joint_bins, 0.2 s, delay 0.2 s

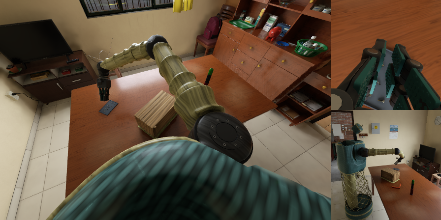R joints 93 34 57 65 -32 -72 -107, 852 -205 143, -31 54 -78, 89 46 -3, 12. Torso joints 739. Base. Head -50 54. Camera 98 -57 818, 38 -45 -81, -76 -65 0

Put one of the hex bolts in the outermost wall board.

117 116 132 102 133 115 114 27 128 128 128 128 128 128
